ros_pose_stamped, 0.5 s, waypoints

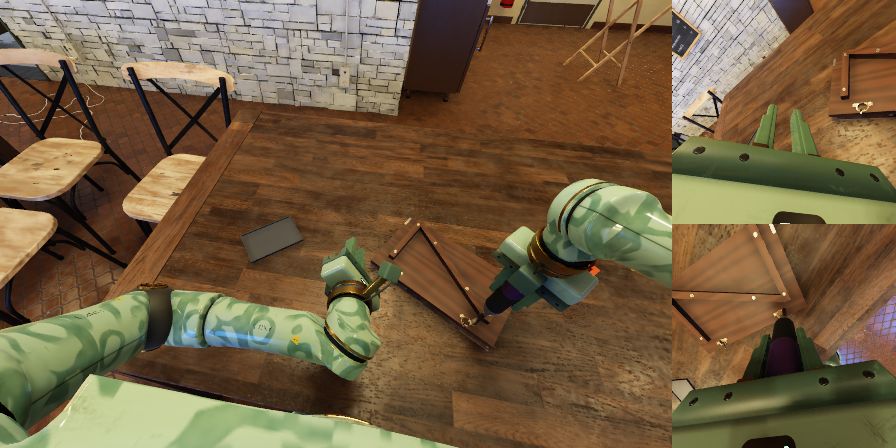R 370 -247 942, 0 0 -100, -71 -70 0, 33. L 428 23 925, 93 4 -36, -26 -62 -74, 20. Base. Camera 130 12 1393, 60 10 -79, 16 -99 0
right_pose: {position: {x: 0.3703, y: -0.2467, z: 0.9419}, orientation: {x: -0.922, y: 0.386, z: -0.001, w: 0.000}}
right_gripper: {position: 0.0328}
left_pose: {position: {x: 0.4275, y: 0.0231, z: 0.9253}, orientation: {x: -0.745, y: 0.351, z: -0.504, w: 0.262}}
left_gripper: {position: 0.0198}
base: {forward: 0.0000, left: 0.0000, turn_left: 0.000}

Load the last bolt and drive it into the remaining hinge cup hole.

right_pose: {position: {x: 0.3704, y: -0.2471, z: 0.9380}, orientation: {x: -0.922, y: 0.387, z: 0.001, w: 0.001}}
right_gripper: {position: 0.0228}
left_pose: {position: {x: 0.4276, y: 0.0232, z: 0.9253}, orientation: {x: -0.745, y: 0.351, z: -0.504, w: 0.261}}
base: {forward: 0.0000, left: 0.0001, turn_left: 0.000}
